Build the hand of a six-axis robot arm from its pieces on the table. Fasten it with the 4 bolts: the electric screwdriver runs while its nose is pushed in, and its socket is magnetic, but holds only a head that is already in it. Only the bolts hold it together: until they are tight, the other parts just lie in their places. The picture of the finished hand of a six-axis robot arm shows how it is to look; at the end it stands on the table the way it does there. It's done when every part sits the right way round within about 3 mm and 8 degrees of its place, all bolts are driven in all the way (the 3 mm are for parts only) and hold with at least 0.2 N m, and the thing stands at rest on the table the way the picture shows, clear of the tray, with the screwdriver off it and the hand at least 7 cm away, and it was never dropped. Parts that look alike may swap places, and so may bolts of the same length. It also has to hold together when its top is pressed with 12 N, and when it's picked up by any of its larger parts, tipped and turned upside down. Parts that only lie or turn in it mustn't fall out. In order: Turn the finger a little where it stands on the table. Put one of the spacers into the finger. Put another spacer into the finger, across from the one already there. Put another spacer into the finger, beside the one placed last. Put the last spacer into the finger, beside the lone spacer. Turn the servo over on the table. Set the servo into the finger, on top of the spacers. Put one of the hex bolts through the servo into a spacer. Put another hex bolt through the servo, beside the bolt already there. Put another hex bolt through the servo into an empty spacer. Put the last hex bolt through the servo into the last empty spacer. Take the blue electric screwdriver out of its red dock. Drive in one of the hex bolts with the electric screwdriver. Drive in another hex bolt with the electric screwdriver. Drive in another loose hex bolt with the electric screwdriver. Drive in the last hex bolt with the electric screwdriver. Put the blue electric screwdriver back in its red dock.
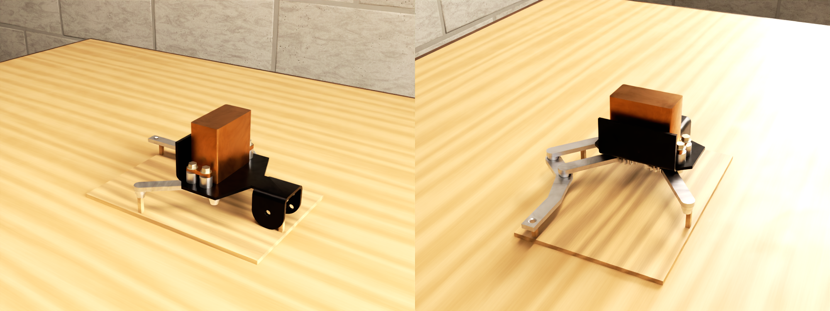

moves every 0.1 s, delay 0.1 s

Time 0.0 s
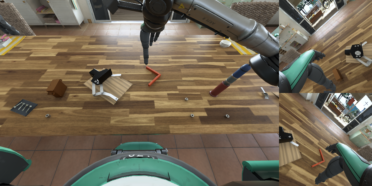C556 R507556338500600500500500600096t515488623i521606624m504606625r487607622l472604602e587534295 L392537326499600500500500400096t515512623i521394624m504394625r487393622l472396602e374546243 E499549

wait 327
Li501500500r500507501l500501501
Li502500500m501500500r500533498l502518507
Lm502500500r502561474l505549500
Li502500500r502553453l507561474
Lr504527453l505541452
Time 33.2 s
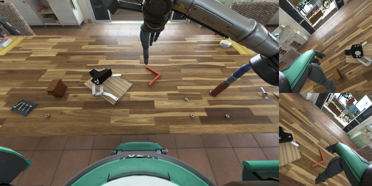C556 R507556338500600500500500600096t515488623i521606624m504606625r487607622l472604602e587534295 L392537326499600500500500400096t515512623i523395624m505394625r486434616l474421609e374546243 E499549

Ll503513463
Lr500501492l500500483
Lr500500498l500499496
Lr500500498l500499497
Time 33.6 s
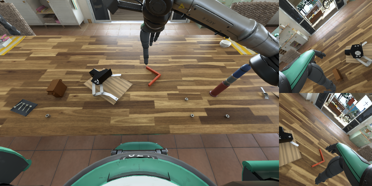C556 R507556338500600500500500600096t515488623i521606624m504606625r487607622l472604602e587534295 L392537326499600500500500400096t515512623i524395624m506394625r490461569l479462563e374546243 E499549

Lr500500498
Lr500500498
hold
Lr500499499
hold
Lt500498501i500501501m500502500
L506504502t500496501i500503501r500500499
L513510506t500492502i499507502m500504501r500500497l501500498
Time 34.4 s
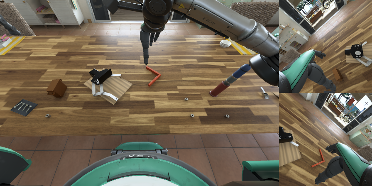C556 R507556338500600500500500600096t515488623i521606624m504606625r487607622l472604602e587534295 L392537326499600500500500400096t515512623i524395624m506394625r490460566l478461560e374546243 E499549

L523518511t500482504i499512502m500510501l501500497
L531524515500501500500t500478503i499512501m500512500r500500497
L537528517t500478502i500509500m500511500r500500497l500500497
L539530518t501481500i500506498m500509499r500500497
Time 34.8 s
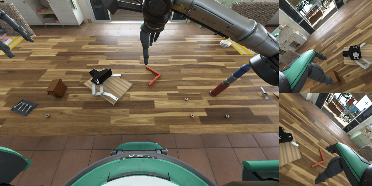C556 R507556338500600500500500600096t515488623i521606624m504606625r487607622l472604602e587534295 L400544330499600499499499400071t515494627i523412629m506405626r490460563l479461557e374546243 E499549

L541531518501501500500t501488499i500503498m500507500r500500497l501499498
L541531519t501491498i500503497m500506499r500500497l501499498
L541531519t499516498i501501498m501502500r500500502l500500502
L541531518500501499500t499508498i501504499m501509500
